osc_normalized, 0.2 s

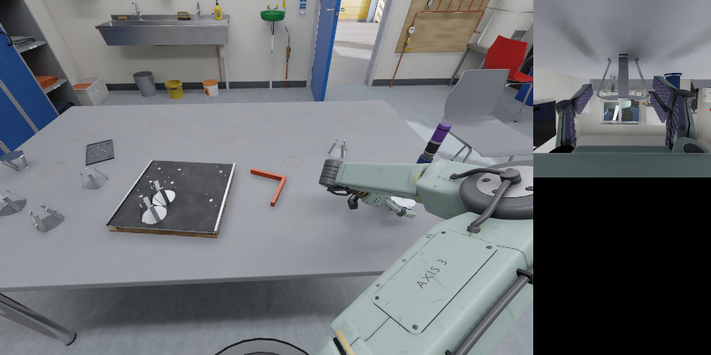R 683 -421 49, -1 -90 -44, 100 -1 0, 92. Base. Camera 239 -4 557, 74 -3 -67, -4 -100 0

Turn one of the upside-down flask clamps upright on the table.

[0.003, -0.001, -0.001, 0.000, 0.000, 0.000, -0.08, 0.000, 0.000, 0.000]
